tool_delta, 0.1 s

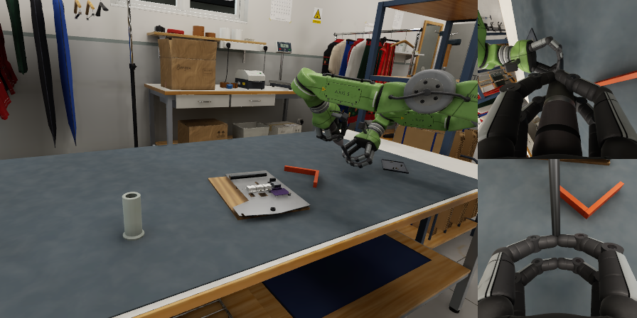R 437 343 1060, -60 72 -37, -52 0 85, 0, tips 18 -6 130, 18 7 130, -18 6 130, -18 -6 130. L 349 222 1005, 59 67 46, -57 74 -35, 0, tips 22 4 141, 18 -10 143, -18 -9 143, -18 17 145. Base. Camera 404, 2 31 95, 100 -6 0

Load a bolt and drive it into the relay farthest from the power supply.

R496500498500500500500t500502499i500495497m500495497r500505498 L501500503500500500500t496493495i500522488m500521488r500472486 B500500500
